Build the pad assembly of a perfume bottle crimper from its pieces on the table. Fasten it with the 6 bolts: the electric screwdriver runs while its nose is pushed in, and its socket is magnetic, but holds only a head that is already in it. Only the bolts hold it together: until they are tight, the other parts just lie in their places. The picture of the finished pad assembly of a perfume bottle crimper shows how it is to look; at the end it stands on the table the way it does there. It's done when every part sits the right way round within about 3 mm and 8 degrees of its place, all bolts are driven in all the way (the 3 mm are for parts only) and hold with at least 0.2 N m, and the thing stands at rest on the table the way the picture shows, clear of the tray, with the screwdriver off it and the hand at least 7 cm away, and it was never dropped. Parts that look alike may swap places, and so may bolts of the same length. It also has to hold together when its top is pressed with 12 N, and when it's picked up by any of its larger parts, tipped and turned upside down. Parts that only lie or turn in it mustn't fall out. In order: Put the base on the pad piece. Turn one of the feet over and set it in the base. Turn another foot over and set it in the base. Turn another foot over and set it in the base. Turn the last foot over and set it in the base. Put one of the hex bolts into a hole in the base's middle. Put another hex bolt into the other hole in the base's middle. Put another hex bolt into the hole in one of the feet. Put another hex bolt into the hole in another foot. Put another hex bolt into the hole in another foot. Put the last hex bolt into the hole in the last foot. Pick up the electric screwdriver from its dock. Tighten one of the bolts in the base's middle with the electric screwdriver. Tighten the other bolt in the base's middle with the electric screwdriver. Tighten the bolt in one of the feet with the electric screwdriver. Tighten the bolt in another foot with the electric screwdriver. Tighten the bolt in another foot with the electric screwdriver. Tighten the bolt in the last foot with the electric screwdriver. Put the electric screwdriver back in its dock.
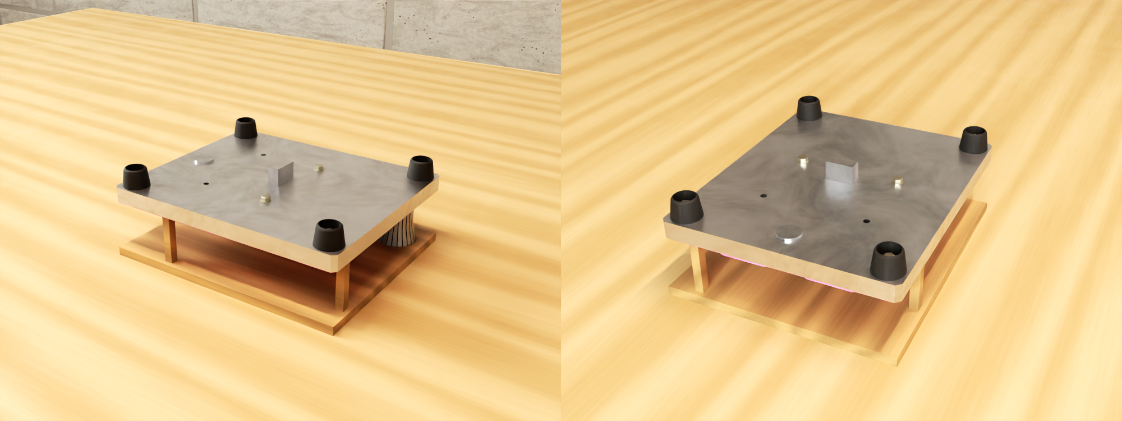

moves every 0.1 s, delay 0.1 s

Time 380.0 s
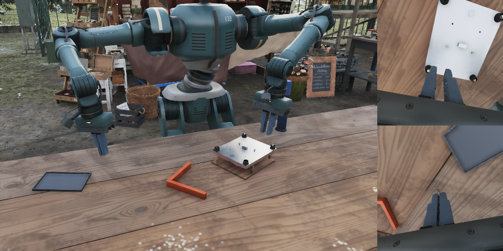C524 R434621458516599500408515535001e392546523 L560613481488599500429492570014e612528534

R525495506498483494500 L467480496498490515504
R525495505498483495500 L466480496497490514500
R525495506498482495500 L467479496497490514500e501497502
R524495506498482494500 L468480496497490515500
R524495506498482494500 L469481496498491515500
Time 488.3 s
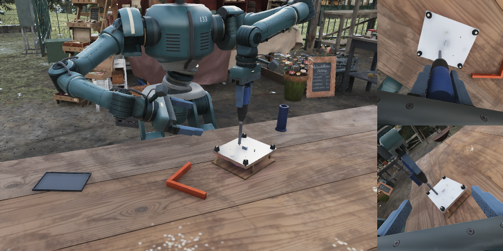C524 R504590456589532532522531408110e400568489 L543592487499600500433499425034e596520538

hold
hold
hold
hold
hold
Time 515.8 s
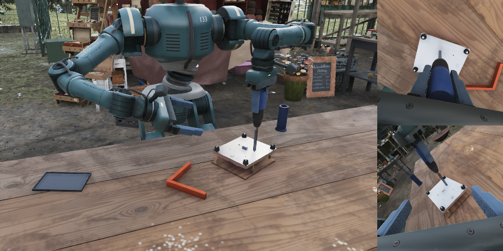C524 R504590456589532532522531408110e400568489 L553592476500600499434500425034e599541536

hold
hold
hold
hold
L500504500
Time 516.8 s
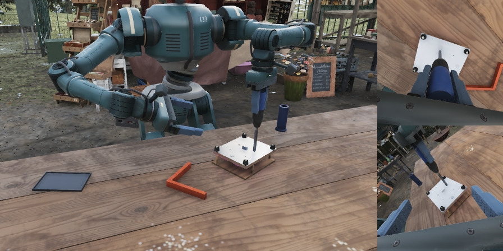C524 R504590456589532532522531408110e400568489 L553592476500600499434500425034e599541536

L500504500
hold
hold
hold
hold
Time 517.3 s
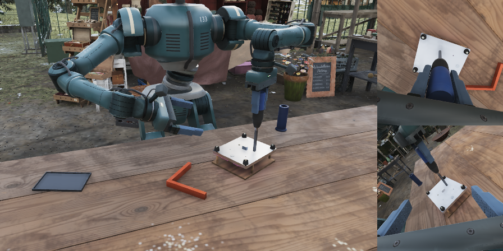C524 R504590456589532532522531408110e400568489 L553592476500600499434500425034e599541536

hold
L500504500
hold
hold
hold
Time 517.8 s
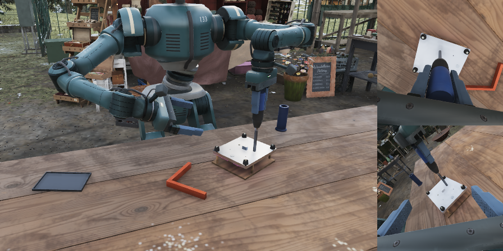C524 R504590456589532532522531408110e400568489 L553593476500600499434500425034e599541536

hold
hold
L500504500
hold
hold
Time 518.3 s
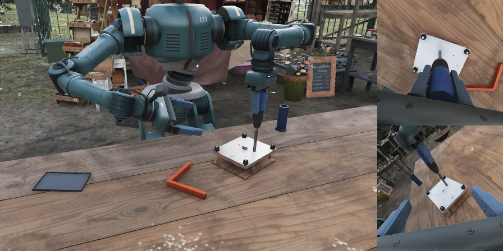C524 R504590456589532532522531408110e400568489 L553593476500600499434500425034e599541536

hold
hold
L500504500
hold
hold
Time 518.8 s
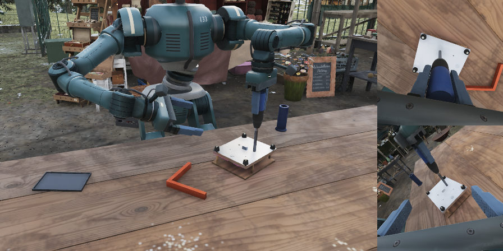C524 R504590456589532532522531408110e400568489 L553593476500600499434500425034e599541536

hold
hold
hold
Le498533500
hold
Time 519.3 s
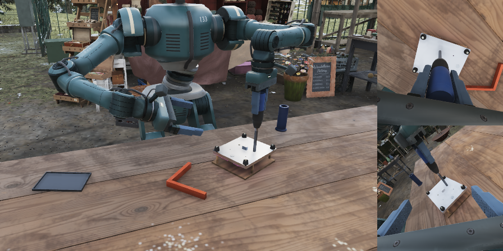C524 R504590456589532532522531408110e400568489 L553593476500600499434500425034e599541536

L501505500500499501500
L501504501500498501500
L500503501500499500500
L500500500500498500500
L500499500
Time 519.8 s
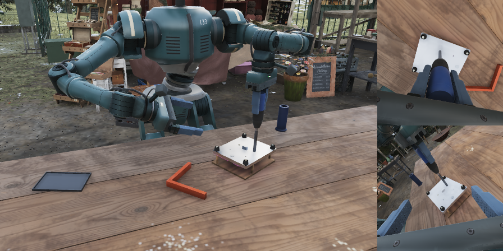C524 R504590456589532532522531408110e399570488 L554593476500600499436499423034e598549536

L500498500500499500500
L500496500
L500493500
hold
L499496500
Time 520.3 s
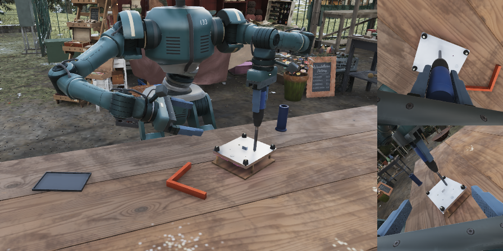C524 R504590456589532532522531408110e399570488 L554591476500600499437499422034e598549535

hold
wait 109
L500494500500501500500
L500485500501503500500
L509482503501504500500
L524489510
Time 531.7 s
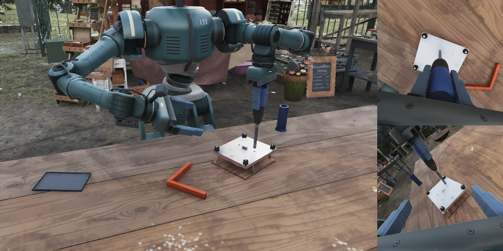C524 R504590456589532532522531408110e399570488 L554588476500600500435500424034e598547535

L534496514
L533499514
L524500510500500500500
L515503505
L508504502
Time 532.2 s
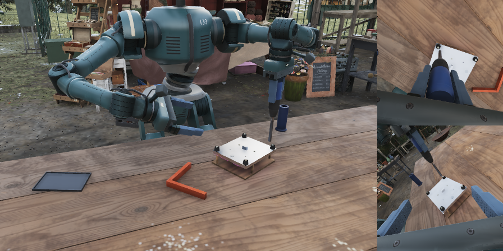C524 R504590456589532532522531408110e399570488 L569586482499600500434499425034e607546545

L503503501
L501501500
L500500500
hold
hold
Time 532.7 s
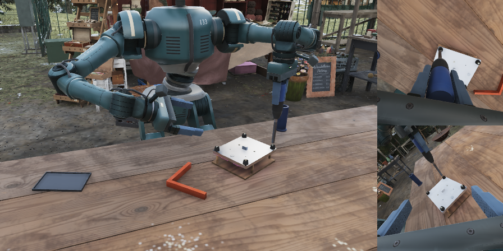C524 R504590456589532532522531408110e399570488 L570587482500600500434500425034e607547546

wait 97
L500500500
L500501499
L500501499
L499501499
L499501499
hold
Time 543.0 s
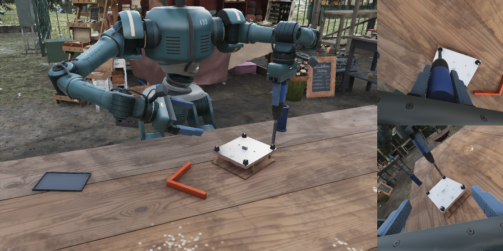C524 R504590456589532532522531408110e399570488 L570588482500600500434500425034e607547545

hold
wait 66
L500500500
hold
L500500500
L500500500
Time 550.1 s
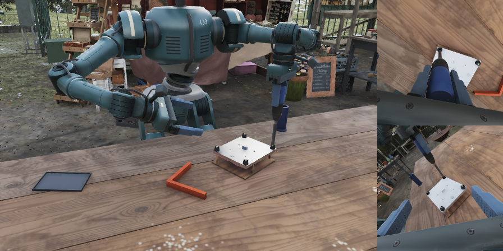C524 R504590456589532532522531408110e399570488 L570589482500600500434500425034e607548545

hold
L500500500
L500500500
hold
L500500500
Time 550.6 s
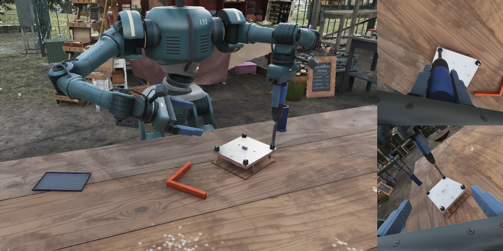C524 R504590456589532532522531408110e399570488 L570589482500600500434500425034e607548545

hold
L500500501
hold
L501500500
L501501500
L501501500
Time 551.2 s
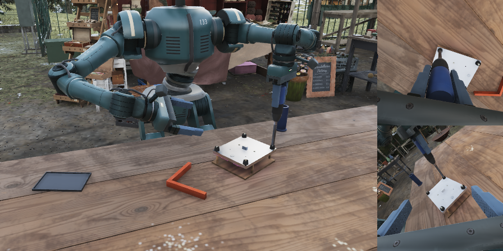C524 R504590456589532532522531408110e399570488 L570589482499600500434500425034e607548546

hold
L501500500
hold
L501500500
hold
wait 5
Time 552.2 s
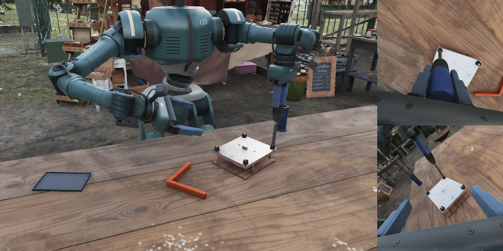C524 R504590456589532532522531408110e399570488 L570589482499600500434499425034e607548546

hold
hold
hold
hold
Le498512499
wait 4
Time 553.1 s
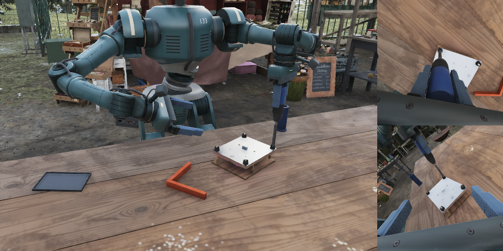C524 R504590456589532532522531408110e399569488 L571589482499600500434499425034e607551545

L500501500
L500502500
L500503500
L500504501
hold
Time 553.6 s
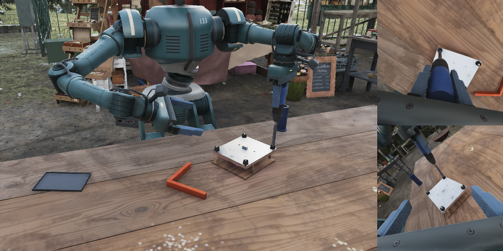C524 R504590456589532532522531408110e399569488 L570590482499600500434499425034e607551545

hold
L500503500
L500503499
hold
hold
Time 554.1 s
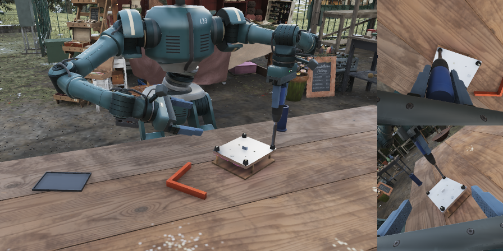C524 R504590456589532532522531408110e399569488 L570590482500600500434499425034e607551545

L501503499
L501504499
L501503500
L501503500
L501503501
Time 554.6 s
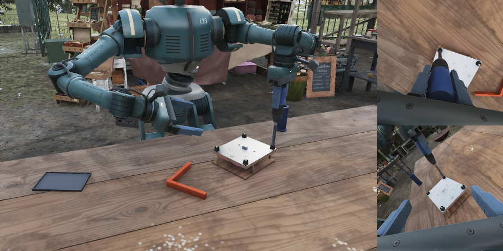C524 R504590456589532532522531408110e399569488 L570590482499600500434500425034e606551545

hold
hold
L500504500
hold
hold
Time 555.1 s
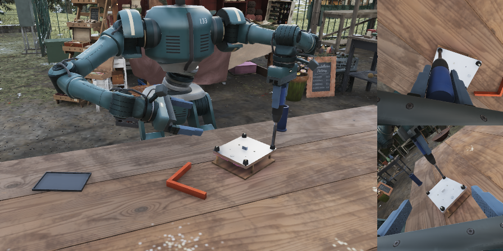C524 R504590456589532532522531408110e399569488 L570590482499600500434499425034e607552545

hold
hold
hold
L501504500
hold
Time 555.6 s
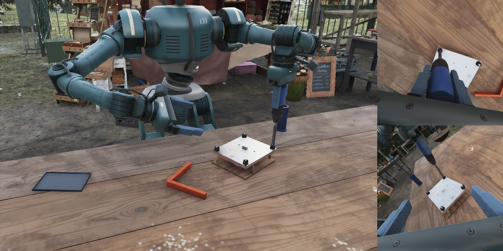C524 R504590456589532532522531408110e399569488 L570590482499600500434499425034e607552545

hold
hold
hold
hold
hold
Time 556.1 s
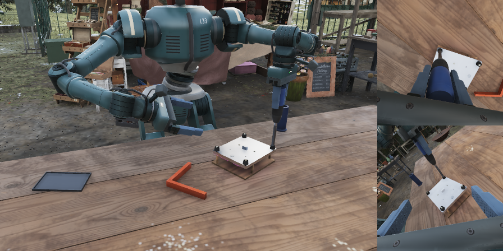C524 R504590456589532532522531408110e399569488 L570591482499600500434499425034e607552545

L501504500
hold
hold
hold
hold
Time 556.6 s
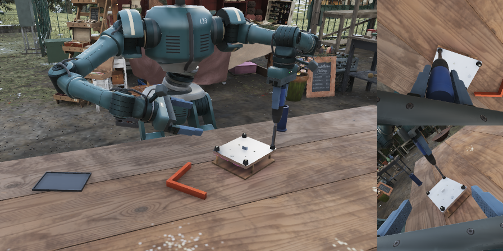C524 R504590456589532532522531408110e399569488 L570591482499600500434499425034e607552545

hold
L500504500
hold
hold
hold
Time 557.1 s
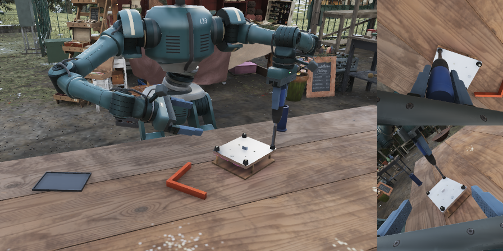C524 R504590456589532532522531408110e399569488 L570591482499600500434499425034e607552545

hold
hold
L501504500
hold
hold
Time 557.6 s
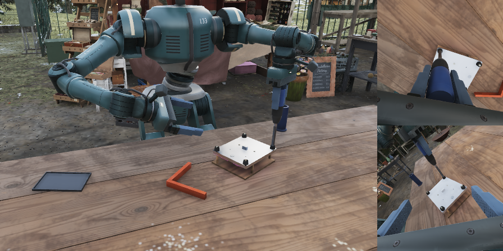C524 R504590456589532532522531408110e399569488 L570591482499600500434499425034e607552545

hold
hold
hold
hold
hold
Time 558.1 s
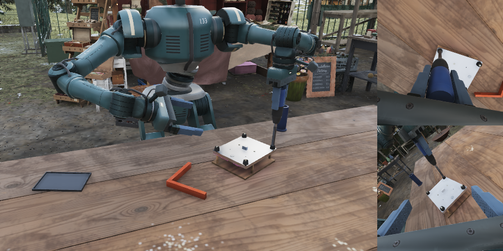C524 R504590456589532532522531408110e399569488 L570591482499600500434499425034e607552545

L501504500
hold
hold
hold
hold
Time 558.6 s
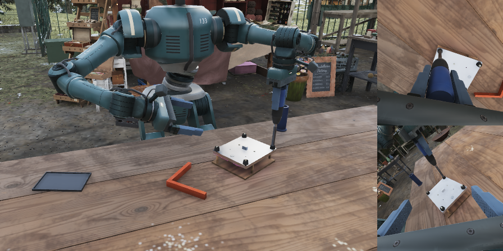C524 R504590456589532532522531408110e399569488 L570592482499600500435499424034e607552546

hold
hold
hold
Le498515499
hold
hold
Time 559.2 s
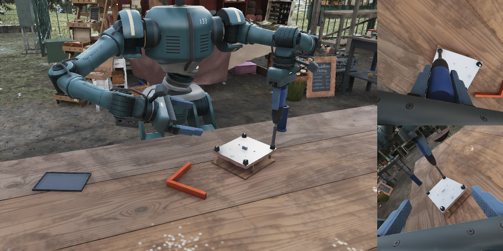C524 R504590456589532532522531408110e399570488 L570591482499600500434499425034e606554545

L500503500500499500500e501497502
L500503500500499499500
L500501500500498499500e502493501
L500499500500498500500
L501496500e502491501
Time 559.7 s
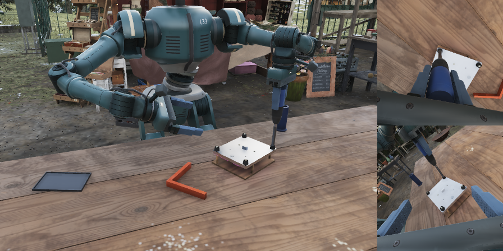C524 R504590456589532532522531408110e399571488 L570591482499600500436499423034e607553545

L501495500500499500500
L501492500e501489501
L500491500
hold
hold
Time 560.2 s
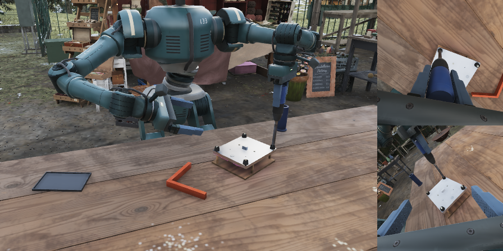C524 R504590455589532532522531408110e399569488 L571589482499600499437499422034e607549546

hold
hold
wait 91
L500498500
L498493498500502500500
L495487496500505500500
